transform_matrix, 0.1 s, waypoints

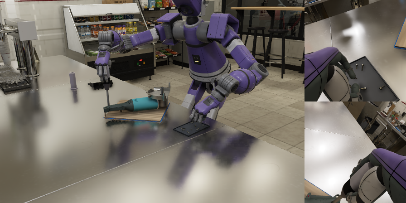R 681 -130 198, 2 6 -100, 87 50 5, 29, tips 15 24 124, 24 68 126, 6 69 124, -10 43 56. L 539 315 35, -7 -31 -95, -97 25 -1, 5, tips 17 -33 106, 18 -61 108, 6 -43 74, -10 -40 66. Base. Camera 1572 925 572, -72 -61 -34, -64 77 -2
right matrix: -0.498 0.867 0.020 0.681 0.866 0.497 0.061 -0.130 0.043 0.047 -0.998 0.198; gripper: 0.029; thumb: 0.015 0.024 0.124; index: 0.024 0.068 0.126; middle: 0.006 0.069 0.124; ring: -0.010 0.043 0.056
left matrix: -0.241 -0.968 -0.072 0.539 -0.917 0.252 -0.310 0.315 0.318 -0.009 -0.948 0.035; gripper: 0.005; thumb: 0.017 -0.033 0.106; index: 0.018 -0.061 0.108; middle: 0.006 -0.043 0.074; ring: -0.010 -0.040 0.066
base: 0.000 0.000 0.000

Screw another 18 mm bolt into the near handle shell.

right matrix: -0.505 0.863 0.011 0.681 0.862 0.503 0.063 -0.130 0.049 0.041 -0.998 0.190; gripper: 0.014; thumb: 0.018 0.054 0.113; index: 0.021 0.051 0.121; middle: 0.006 0.057 0.120; ring: -0.010 0.044 0.055
left matrix: -0.241 -0.968 -0.073 0.540 -0.917 0.252 -0.310 0.315 0.318 -0.008 -0.948 0.034; thumb: 0.017 -0.033 0.107
